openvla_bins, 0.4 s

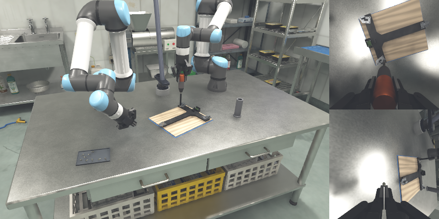R -162 68 1170, 39 38 84, 65 -76 5, 2. L 101 -187 1383, 0 88 48, -94 17 -31, 35. Camera 700, 0 -88 -48

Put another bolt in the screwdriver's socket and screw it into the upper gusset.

141 120 139 156 152 171 0 128 128 128 128 128 128 1
